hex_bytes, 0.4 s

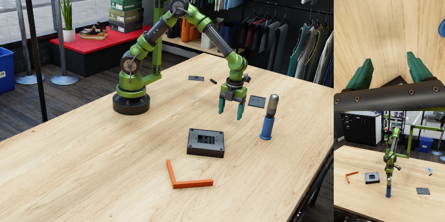R 296 661 1225, 1 100 1, 83 0 -56, 72. Camera 732, 2 48 88, 100 -5 0

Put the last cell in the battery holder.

BD474E8358187F52643D3
